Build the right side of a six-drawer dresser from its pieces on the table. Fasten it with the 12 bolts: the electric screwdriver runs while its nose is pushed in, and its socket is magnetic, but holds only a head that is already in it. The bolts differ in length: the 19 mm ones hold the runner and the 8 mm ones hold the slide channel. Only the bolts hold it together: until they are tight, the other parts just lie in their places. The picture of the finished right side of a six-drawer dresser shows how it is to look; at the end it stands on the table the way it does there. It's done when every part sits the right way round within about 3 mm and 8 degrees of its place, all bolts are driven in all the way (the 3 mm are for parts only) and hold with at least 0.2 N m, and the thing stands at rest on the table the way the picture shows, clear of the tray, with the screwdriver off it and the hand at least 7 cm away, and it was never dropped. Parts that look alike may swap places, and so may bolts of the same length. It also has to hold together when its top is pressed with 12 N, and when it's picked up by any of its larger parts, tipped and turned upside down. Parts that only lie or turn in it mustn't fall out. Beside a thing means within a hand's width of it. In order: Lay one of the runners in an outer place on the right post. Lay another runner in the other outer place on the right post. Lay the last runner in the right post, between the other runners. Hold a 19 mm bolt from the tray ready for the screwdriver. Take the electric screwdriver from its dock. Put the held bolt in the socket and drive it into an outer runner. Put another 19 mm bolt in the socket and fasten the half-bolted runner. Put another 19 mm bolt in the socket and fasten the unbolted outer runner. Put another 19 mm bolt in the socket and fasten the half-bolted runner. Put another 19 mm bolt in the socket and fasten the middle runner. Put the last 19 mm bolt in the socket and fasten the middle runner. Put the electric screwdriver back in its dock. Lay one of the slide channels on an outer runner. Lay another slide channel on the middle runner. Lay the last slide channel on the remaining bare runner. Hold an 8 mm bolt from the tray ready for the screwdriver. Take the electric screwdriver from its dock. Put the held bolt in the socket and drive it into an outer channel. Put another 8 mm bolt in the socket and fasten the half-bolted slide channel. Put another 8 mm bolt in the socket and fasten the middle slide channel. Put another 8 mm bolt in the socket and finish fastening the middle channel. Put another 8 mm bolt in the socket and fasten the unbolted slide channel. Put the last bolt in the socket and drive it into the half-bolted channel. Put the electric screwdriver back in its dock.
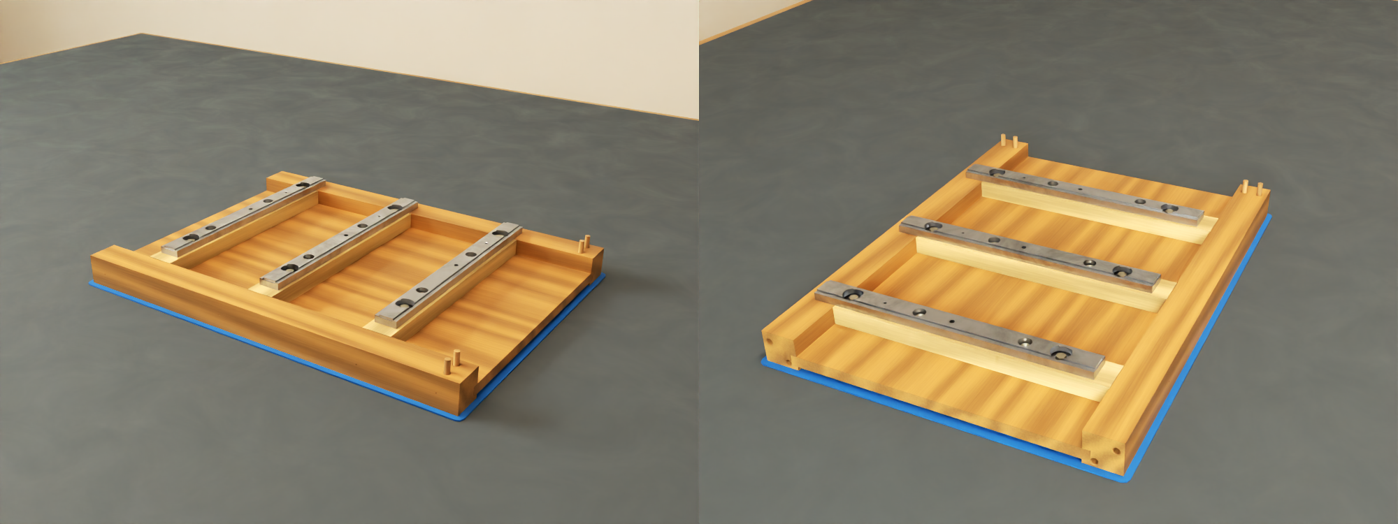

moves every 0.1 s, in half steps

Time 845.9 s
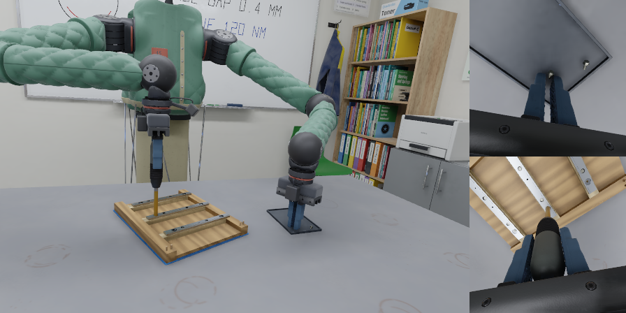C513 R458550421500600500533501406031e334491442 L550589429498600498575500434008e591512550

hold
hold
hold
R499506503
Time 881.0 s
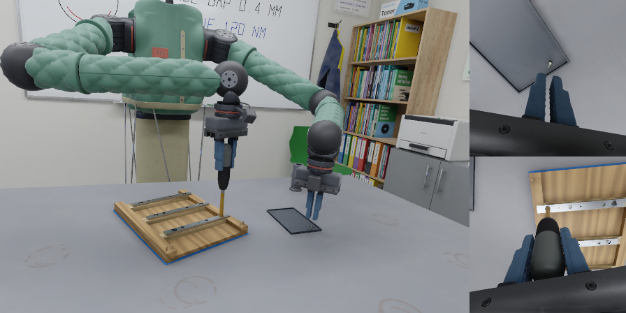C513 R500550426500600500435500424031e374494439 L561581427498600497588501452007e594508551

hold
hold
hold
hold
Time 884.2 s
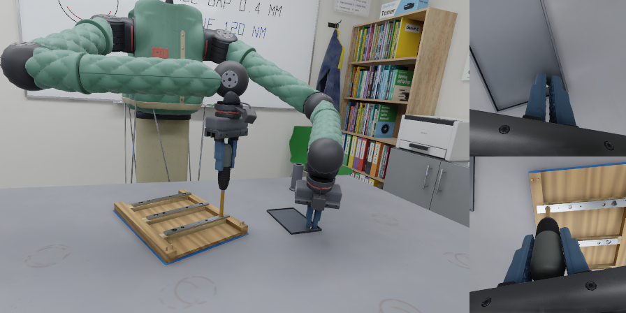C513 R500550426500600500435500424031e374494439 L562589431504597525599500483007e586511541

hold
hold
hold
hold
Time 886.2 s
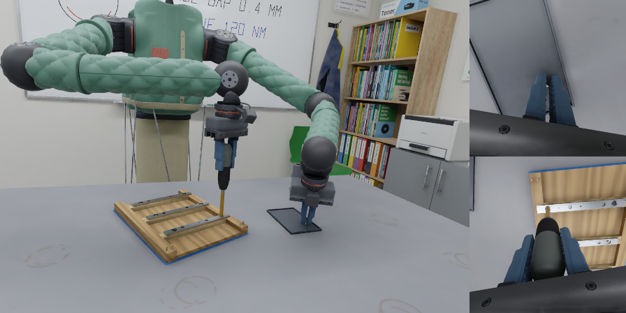C513 R500550426500600500435500424031e374494439 L560589436504597525599500483007e589511544

hold
hold
hold
L498498501
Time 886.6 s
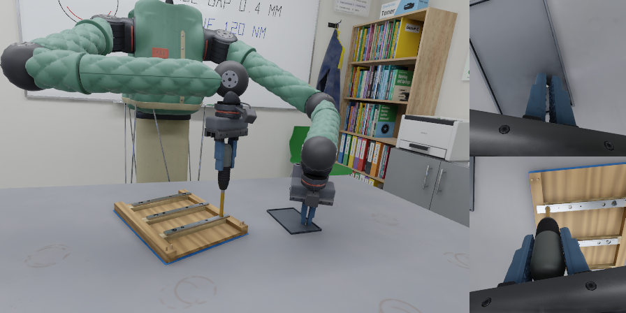C513 R500550426500600500435500424031e374494439 L560589436504597525599500483007e589511544

L498498501500500500504
hold
L498496501
L497486499495504503500
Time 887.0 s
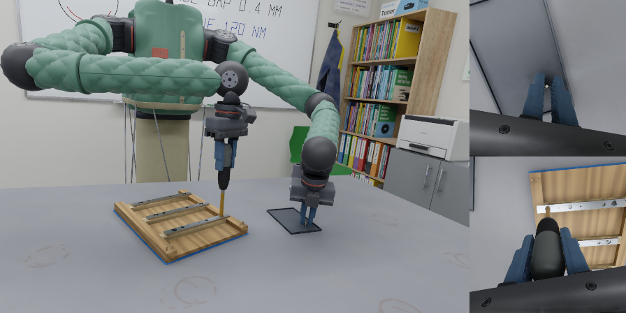C513 R500550426500600500435500424031e374494439 L560588436504597524599501483011e588511544

L497470495486510504500
L495464489477520507500
L491468482469528510500
L492474484471528509503
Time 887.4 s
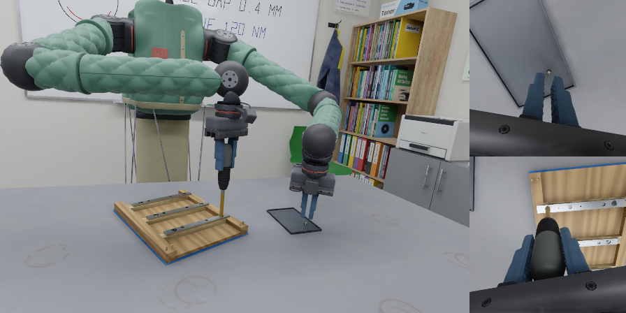C513 R500550426500600500435500424031e374494439 L559582433500600506594502467011e593509550

L494480487476522505500
L495488494486512502500
hold
L497496499498500501497
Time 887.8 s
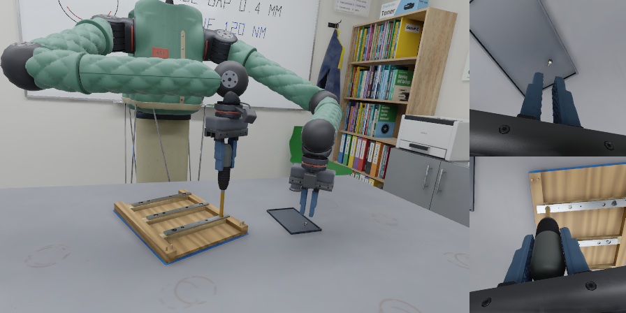C513 R500550426500600500435500424031e374494439 L558580432499600498592500460014e595509554

hold
hold
hold
hold
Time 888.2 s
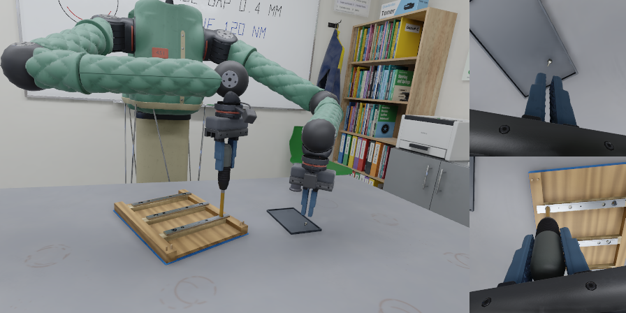C513 R500550426500600500435500424031e374494439 L558580432498600497592501460007e595509554

hold
hold
hold
hold
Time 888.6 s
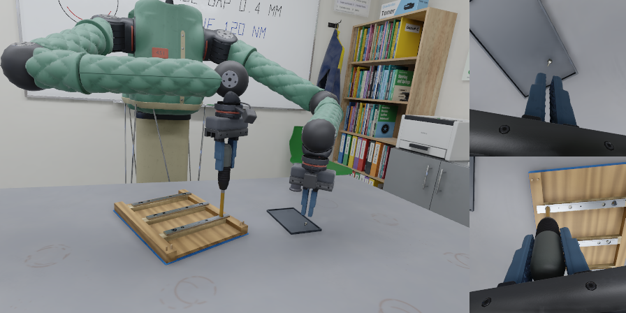C513 R500550426500600500435500424031e374494439 L558580432498600497592501460007e595509554

hold
hold
hold
hold
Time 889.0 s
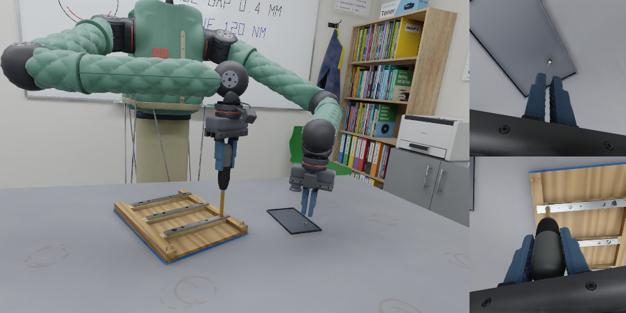C513 R500550426500600500435500424031e374494439 L558580432498600497592501460007e595509554

hold
hold
hold
hold
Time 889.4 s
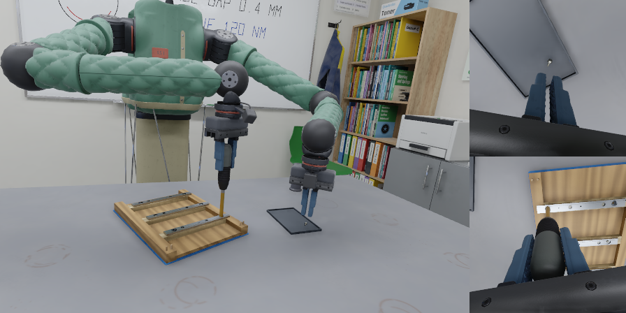C513 R500550426500600500435500424031e374494439 L558580432498600497592501460007e595509554

hold
hold
hold
hold
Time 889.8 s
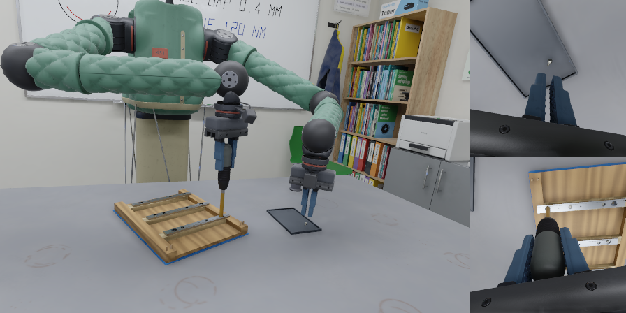C513 R500550426500600500435500424031e374494439 L558580432498600497592501460007e595509554

hold
hold
hold
hold
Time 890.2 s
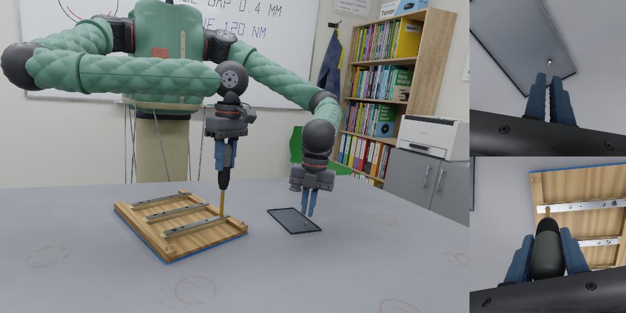C513 R500550426500600500435500424031e374494439 L558580432498600497592501460007e595509554

hold
hold
hold
hold
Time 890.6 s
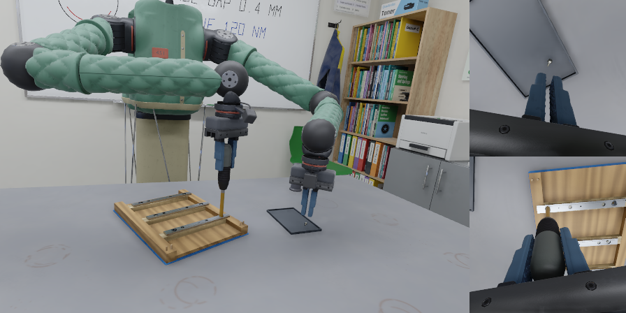C513 R500550426500600500435500424031e374494439 L558580432498600497592501460007e595509554

hold
hold
hold
hold
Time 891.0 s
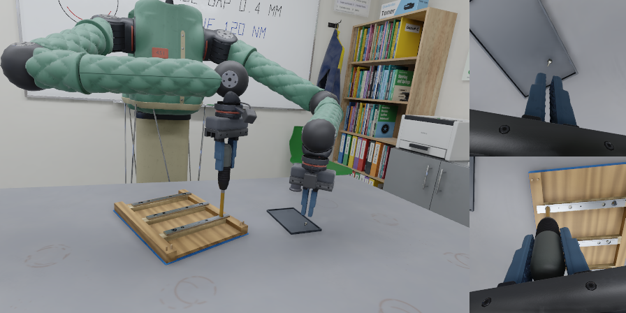C513 R500550426500600500435500424031e374494439 L558580432498600497592501460007e595509554

hold
hold
L499500503500502500500
L497516504500512500500
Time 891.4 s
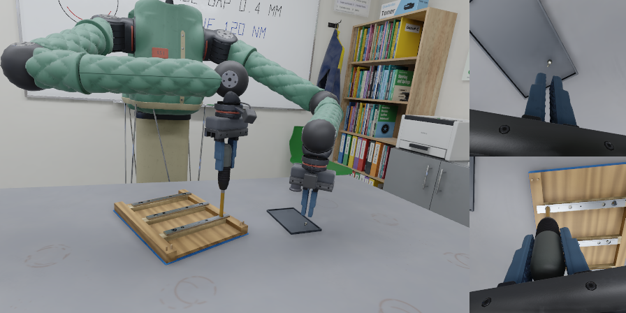C513 R500550426500600500435500424031e374494439 L558581432498600497591501458007e595509554

L495532504500518500500
L495532504500512500500
L496524502
L497518499
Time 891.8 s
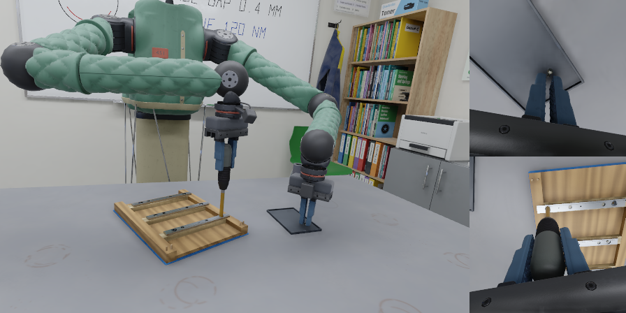C513 R500550426500600500435500424031e374494439 L558588432498600498588501452007e594511554

L498512501
L496506502
L496500502
hold
